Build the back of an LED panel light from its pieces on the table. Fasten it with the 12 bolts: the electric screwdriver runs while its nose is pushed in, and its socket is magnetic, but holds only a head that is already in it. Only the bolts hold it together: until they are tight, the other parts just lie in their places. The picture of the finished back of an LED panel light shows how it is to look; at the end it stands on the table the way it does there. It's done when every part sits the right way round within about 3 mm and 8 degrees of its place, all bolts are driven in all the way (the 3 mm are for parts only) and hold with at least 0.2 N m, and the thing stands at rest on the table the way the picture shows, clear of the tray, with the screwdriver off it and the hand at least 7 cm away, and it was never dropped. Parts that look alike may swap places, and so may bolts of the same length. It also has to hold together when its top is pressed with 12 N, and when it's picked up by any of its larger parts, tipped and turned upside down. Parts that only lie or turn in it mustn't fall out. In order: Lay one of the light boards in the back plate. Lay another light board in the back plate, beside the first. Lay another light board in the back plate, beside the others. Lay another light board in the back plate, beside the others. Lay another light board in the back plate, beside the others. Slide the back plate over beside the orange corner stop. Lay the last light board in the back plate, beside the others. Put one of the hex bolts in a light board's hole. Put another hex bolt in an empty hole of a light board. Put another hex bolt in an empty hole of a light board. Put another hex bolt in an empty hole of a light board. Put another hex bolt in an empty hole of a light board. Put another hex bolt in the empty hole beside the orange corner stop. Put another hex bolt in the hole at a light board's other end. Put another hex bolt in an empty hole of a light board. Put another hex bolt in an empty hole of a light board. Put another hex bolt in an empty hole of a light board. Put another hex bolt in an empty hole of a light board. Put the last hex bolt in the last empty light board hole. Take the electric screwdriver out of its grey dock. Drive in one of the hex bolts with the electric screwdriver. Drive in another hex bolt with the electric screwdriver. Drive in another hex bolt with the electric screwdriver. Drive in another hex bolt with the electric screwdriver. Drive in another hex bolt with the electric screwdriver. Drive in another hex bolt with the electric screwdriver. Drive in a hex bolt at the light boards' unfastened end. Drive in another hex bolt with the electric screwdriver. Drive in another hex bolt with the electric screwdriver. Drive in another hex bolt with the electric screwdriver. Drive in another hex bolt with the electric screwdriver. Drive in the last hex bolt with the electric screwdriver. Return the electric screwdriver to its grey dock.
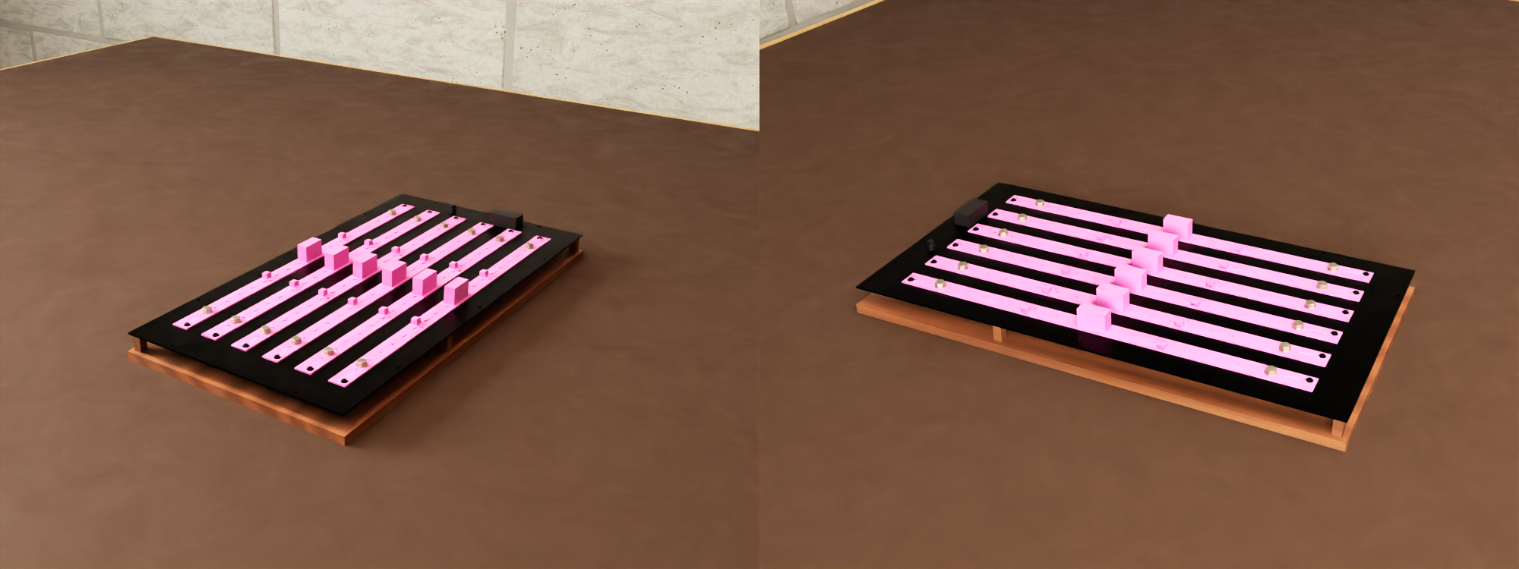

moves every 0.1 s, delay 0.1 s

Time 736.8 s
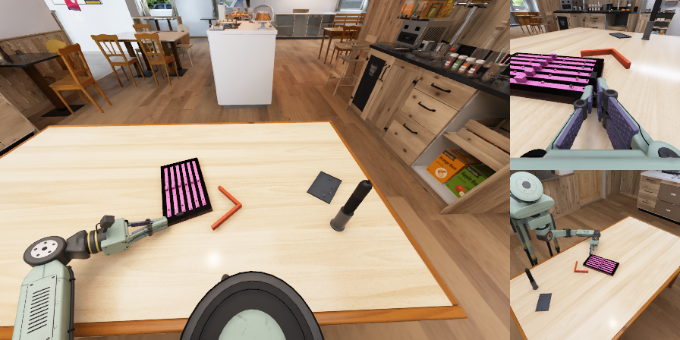C545 R422635318581531551553500415006e426624214 E498545

hold
hold
hold
hold
hold
